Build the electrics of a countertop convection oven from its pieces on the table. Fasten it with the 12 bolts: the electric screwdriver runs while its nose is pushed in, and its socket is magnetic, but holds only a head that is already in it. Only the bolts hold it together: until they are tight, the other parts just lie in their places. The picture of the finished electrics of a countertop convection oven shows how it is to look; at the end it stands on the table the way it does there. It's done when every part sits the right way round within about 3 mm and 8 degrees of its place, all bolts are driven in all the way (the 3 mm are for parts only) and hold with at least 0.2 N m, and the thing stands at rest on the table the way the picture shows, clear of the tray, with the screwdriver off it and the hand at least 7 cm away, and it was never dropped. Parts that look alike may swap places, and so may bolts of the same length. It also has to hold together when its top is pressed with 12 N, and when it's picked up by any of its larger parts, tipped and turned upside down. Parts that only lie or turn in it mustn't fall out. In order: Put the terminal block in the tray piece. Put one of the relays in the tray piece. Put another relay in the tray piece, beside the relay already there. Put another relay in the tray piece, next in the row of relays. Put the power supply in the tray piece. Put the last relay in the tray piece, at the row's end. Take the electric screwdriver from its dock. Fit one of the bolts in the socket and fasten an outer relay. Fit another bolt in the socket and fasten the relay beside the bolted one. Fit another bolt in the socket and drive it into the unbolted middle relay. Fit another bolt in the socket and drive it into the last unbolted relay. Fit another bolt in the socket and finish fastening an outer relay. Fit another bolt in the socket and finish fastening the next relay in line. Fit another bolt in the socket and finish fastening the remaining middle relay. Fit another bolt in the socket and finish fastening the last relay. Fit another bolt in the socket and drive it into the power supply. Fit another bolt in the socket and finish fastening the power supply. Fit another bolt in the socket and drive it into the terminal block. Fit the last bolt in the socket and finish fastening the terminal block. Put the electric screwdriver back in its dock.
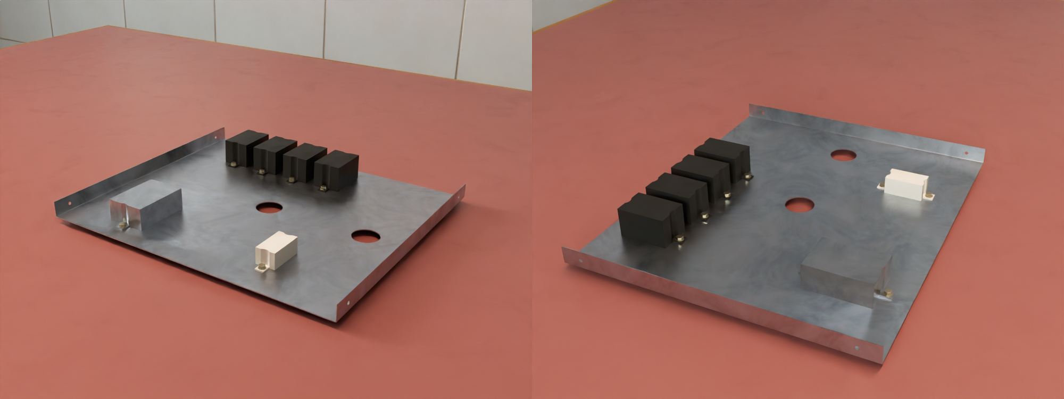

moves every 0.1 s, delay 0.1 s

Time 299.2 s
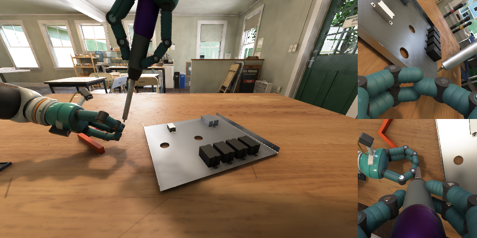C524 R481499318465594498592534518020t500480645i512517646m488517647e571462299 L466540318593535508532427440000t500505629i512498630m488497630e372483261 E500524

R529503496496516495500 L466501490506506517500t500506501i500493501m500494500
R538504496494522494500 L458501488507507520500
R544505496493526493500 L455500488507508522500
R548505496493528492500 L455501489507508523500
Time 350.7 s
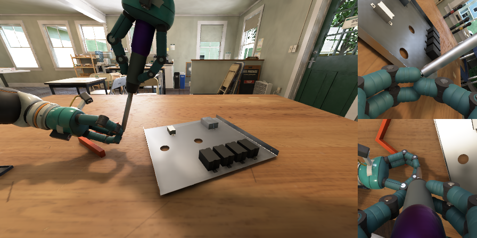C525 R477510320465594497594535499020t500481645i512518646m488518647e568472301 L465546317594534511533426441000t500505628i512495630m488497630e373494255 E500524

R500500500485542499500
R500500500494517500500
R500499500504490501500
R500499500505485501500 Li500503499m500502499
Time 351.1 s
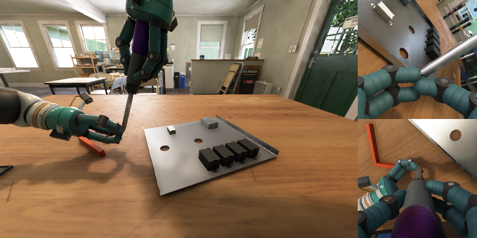C525 R477510320465594498586531458020t500481645i512518646m488518647e568471301 L466546317594534511533426441000t500505628i512495630m488496630e373494255 E500524

Lt500498499
Lt500497498i500504498m500503498
hold
hold
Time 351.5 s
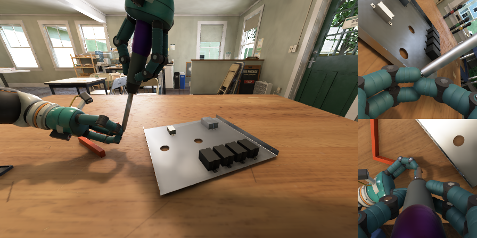C525 R477510320465594497589532468020t500481645i512518646m488518647e568471301 L466546317594534511533426441000t500505628i512495630m488497630e373494255 E500524

hold
Lt500498499i500503499m500502499
L500500500t500499500i500502499m500501500
L500502500
L499504500t500500501i500501500
L498506500m500501500
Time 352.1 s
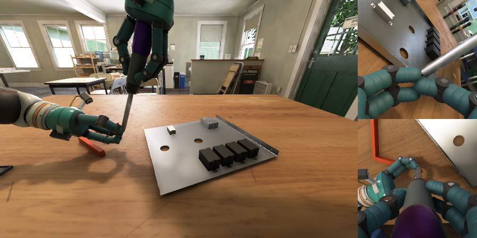C525 R477510320465594497589532468020t500481645i512518646m488518647e568471301 L466546317594534511533426441000t500505629i512495630m488496630e373494255 E500524

L498508500
R500499500 L497509500e501502502
Re501496501 L497508500
L498504500
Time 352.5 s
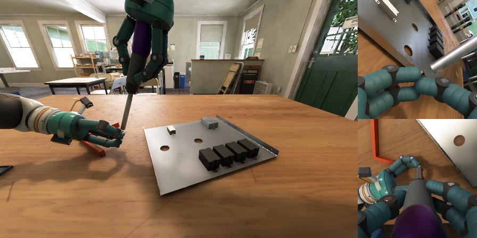C525 R477510320465594497589533468020t500481645i512518646m488518647e568472301 L465550317594534510533426441000t500505629i512495631m488496631e374496255 E500524

L499501500
hold
hold
hold
hold
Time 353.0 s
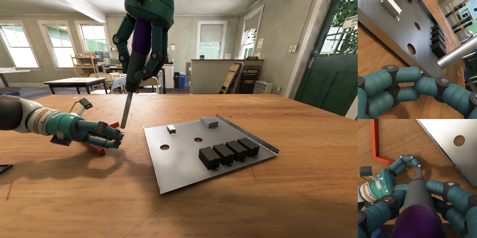C525 R477509320465594497589533468020t500481645i512518646m488518647e568470301 L464550317594534511533426441000t500505629i512495631m488496631e374495255 E500524

hold
Lm500501500
hold
hold
Lm500501499
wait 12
Lt500498499i500502499m500502499
Lt500497498i500503498m500503498
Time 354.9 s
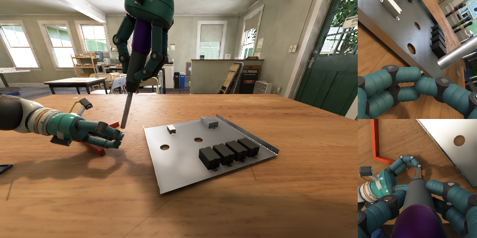C525 R477509320465594497589533468020t500481645i512518646m488518647e568470301 L464550317594534511533426441000t500506629i512495631m488496631e374495255 E500524

hold
hold
hold
hold
